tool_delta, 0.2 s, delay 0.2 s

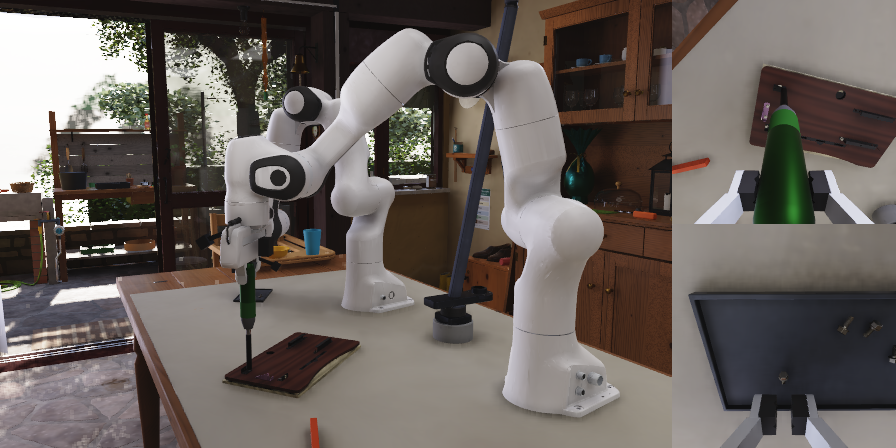R -293 458 1852, -1 100 0, -10 0 -100, 9. L -187 266 1165, -3 100 0, 21 1 98, 33. Camera 487, 0 14 99, 100 1 0

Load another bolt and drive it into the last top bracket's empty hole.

R499500503500500500501 L500500499500500500467
